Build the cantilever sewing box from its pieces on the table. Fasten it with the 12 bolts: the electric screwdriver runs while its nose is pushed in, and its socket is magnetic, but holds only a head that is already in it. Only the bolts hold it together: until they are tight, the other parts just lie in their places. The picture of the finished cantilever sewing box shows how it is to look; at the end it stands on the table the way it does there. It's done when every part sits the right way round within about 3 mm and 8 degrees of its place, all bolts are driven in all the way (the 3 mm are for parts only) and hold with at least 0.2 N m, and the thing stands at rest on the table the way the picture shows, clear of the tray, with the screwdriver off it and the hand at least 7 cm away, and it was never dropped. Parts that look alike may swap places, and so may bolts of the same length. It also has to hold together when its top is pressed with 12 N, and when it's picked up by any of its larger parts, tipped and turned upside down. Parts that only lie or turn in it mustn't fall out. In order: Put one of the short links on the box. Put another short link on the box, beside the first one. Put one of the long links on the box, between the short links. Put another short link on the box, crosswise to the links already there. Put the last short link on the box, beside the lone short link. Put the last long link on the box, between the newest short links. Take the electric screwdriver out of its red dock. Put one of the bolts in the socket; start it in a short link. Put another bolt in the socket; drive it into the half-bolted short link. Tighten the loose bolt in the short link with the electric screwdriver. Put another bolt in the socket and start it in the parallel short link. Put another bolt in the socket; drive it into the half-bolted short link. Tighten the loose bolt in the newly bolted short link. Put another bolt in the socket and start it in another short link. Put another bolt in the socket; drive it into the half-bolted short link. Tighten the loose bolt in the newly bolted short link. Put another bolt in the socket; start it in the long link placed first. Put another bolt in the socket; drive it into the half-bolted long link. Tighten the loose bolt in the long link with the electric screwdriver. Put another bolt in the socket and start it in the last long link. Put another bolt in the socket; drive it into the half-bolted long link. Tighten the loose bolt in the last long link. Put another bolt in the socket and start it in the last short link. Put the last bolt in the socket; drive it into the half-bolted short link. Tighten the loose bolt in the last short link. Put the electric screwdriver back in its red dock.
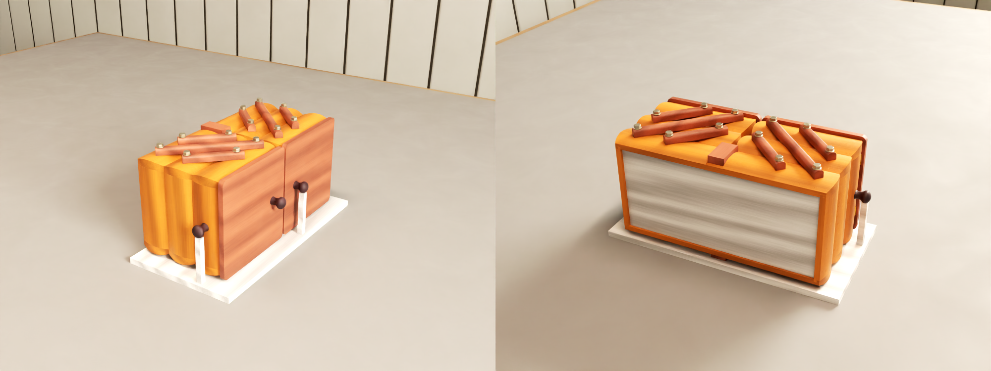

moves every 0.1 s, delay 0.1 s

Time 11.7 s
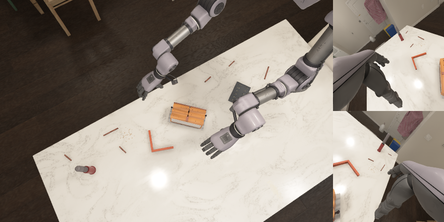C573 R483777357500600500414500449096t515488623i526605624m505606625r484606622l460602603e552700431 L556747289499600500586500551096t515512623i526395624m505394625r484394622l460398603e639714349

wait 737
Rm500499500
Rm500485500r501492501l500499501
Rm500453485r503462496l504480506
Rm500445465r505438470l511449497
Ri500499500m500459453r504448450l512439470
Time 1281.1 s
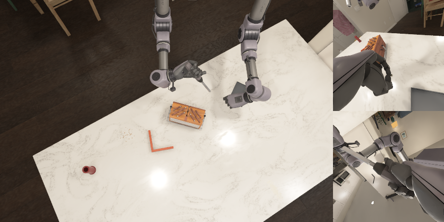C573 R545735360571455446559497581000t564597578i520532576m505529563r490528559l473539571e497753444 L594813358494599514598503522000t516459608i521447609m505456567r488459560l473461554e610752430

L485488492508473511500
L485488492508474512500
L485487491509474513500
L486487491510475515500
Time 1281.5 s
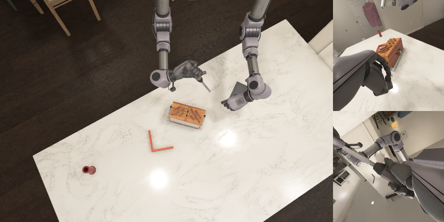C573 R545735360571455446559497581000t564597578i520532576m505529563r490528559l473539571e497753444 L586807354471594520580512558000t516459608i521447609m505456567r488459560l473461554e611752435

L486487492511476516500
L485488493511477517500
L485489494511478518500i500504497
L486490494512479519500
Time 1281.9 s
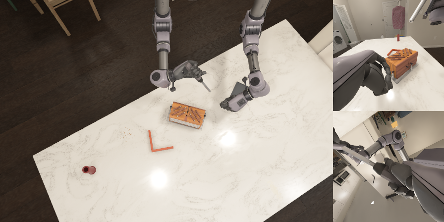C573 R545735360571455446559497581000t564597578i520532576m505529563r490528559l473539571e497753444 L579802351444581520553516584000t516459608i521447609m505456567r488459560l473461554e612753439

L487490493512480520500
L486490492512481520500
L486490492512482521500
L486491494512484520500
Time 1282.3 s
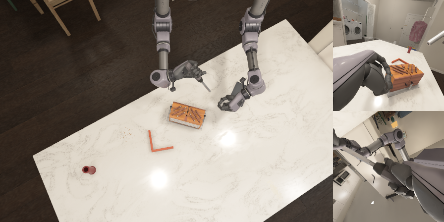C573 R545735360571455446559497581000t564597578i520532576m505529563r490528559l473539571e497753444 L572796347420558513523510597000t516459608i521447609m505456567r488459560l473461554e611753443

L489492496510488517500
L492495497507492512500
L495498498504495507500
L498499499502497504500
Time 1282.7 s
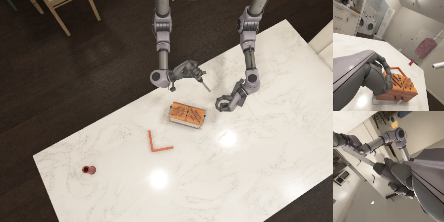C573 R545735360571455446559497581000t564597578i520532576m505529563r490528559l473539571e497753444 L568792345408538506506500600000t516459608i521448609m505456567r488459560l473461554e609753445

L499500500
hold
hold
hold
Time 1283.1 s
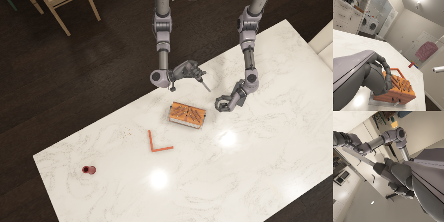C573 R545735360571455446559497581000t564597578i520532576m505529563r490528559l473539571e497753444 L567792345407536505505499600000t516459608i521448609m505456567r488459560l473461554e609753445

hold
hold
hold
Lt501498499
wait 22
R502500500500501501500
R503502499 L500499500499499500500
R506505498499501502500 L500499501498498501500
R509507497499502504500 L500499502497497501500
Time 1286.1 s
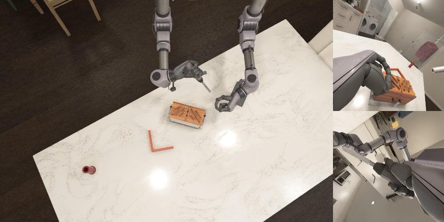C573 R545735360571455446560498580000t564597578i520532576m505529563r490528559l473539571e498753444 L567792345407536504504500600000t516459608i521448609m505456567r488459560l473461554e609753445

R512510497500503505500 L500499502497496502500
R514512497500503505500 L499498502496496502500
R515514496499503505500 L499498502496495502500
R516514494499503506500 L499498502496495502500
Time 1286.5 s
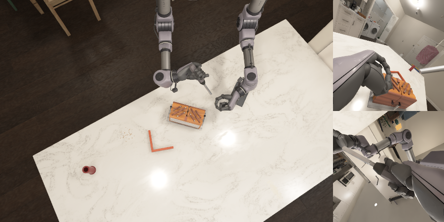C573 R551741359572459444563503578000t564597578i520532576m505529563r490528559l473539571e502753444 L567791346406533497498505600000t516459608i521448609m505456567r488459560l473461554e609753449

R516514494499503506500 L499499502496496502500
R515513495499503506500 L499499501497497502500
R514511495499503505500 L500499500498497502500
R512509495500502505500 L499499500498498501500
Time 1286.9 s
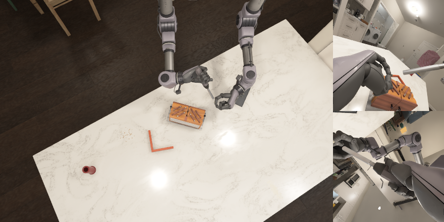C573 R557746356572463441566510575000t564597578i520532576m505529563r490528559l473539571e506753444 L567791346405531490492510599000t516459608i521448609m505456567r488459560l473461554e608753452

R509506496500502504500
R505503498
R503501499
hold
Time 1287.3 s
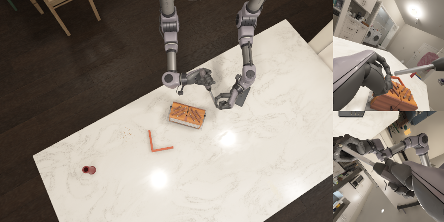C573 R560749355572466440567513573000t564597578i520532576m505529563r490528559l473539571e507752444 L567791346405530488491511599000t516459608i521448609m505456567r488459560l473461554e608753452

R500500499500500501500
hold
hold
R500499500
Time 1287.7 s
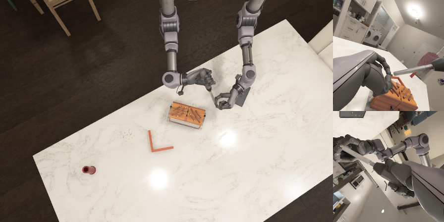C573 R561749355572466440567513573000t564597578i520532576m505529563r490528559l473539571e507752444 L567791346405530488491511599000t516459608i521448609m505456567r488459560l473461554e608753452

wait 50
L500499499499501501500
L500497499498503502500
L500496500
L500496500499502501500
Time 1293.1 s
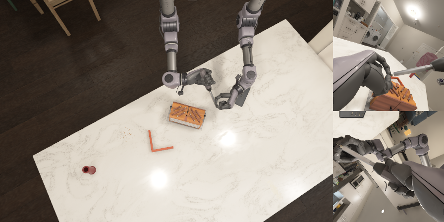C573 R561749355572466440567513573000t564597578i520532576m505529563r490528559l473539571e507752444 L567790346405528490493512599000t516459608i521448609m505456567r488459560l473461554e609753451

L498498501
hold
L499499501500499500500
L500499501499498501500
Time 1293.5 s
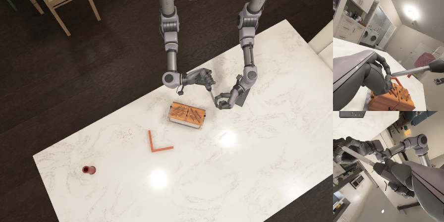C573 R561749355572466440567513573000t564597578i520532576m505529563r490528559l473539571e507752444 L566789346404528491494513599000t516459608i521448609m505456567r488459560l473461554e610753451

L500499501
L500499500501503499500
L499498500502504498500
L499498499501501499500
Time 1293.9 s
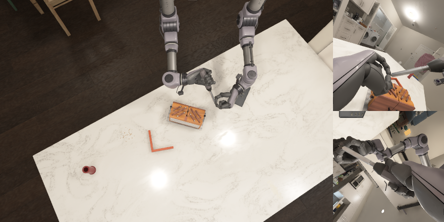C573 R561749355572466440567513573000t564597578i520532576m505529563r490528559l473539571e507752444 L566789347404528492495513599000t516459608i521448609m505456567r488459560l473461554e610753451

L499499501500498500500t501497499i499505496
Li500504497
hold
hold
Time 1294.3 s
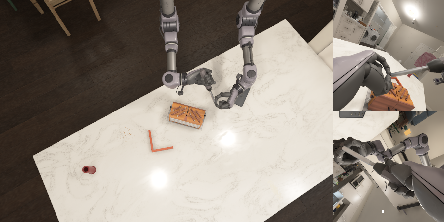C573 R561749355572466440567513573000t564597578i520532576m505529563r490528559l473539571e507752444 L566788347405528491494512599000t516459608i521448609m505456567r488459560l473461554e609753452

hold
hold
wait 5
L501500499m500500499r500499499l500500499
Lt501498499m500500498
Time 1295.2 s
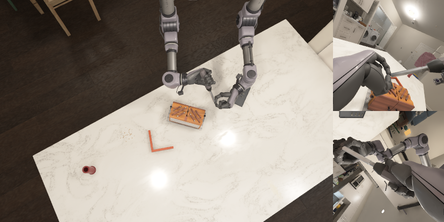C573 R561749355572466440567513573000t564597578i520532576m505529563r490528559l473539571e507752444 L566788347405528491494512599000t516459608i521448609m505456567r488459560l473461554e609753452

Lt501498500i500503498
L500501499
L500502499t501499500m500500501
L501502499i500502498
